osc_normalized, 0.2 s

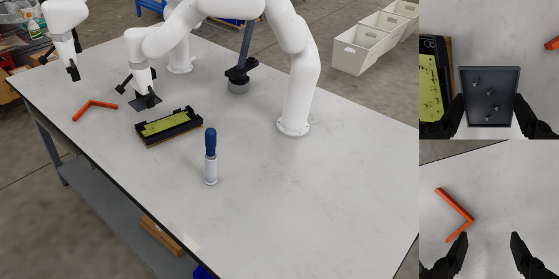R 545 -431 134, 0 0 -100, -23 -97 0, 69. L 410 -143 75, 0 0 -100, -12 -99 0, 78. Camera 1011 800 818, -54 -52 -66, -70 72 0

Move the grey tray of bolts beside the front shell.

[0.000, 0.000, 0.000, 0.000, 0.000, 0.000, -0.56, -0.033, -0.140, -0.106, -0.007, -0.009, 0.036, -0.53]
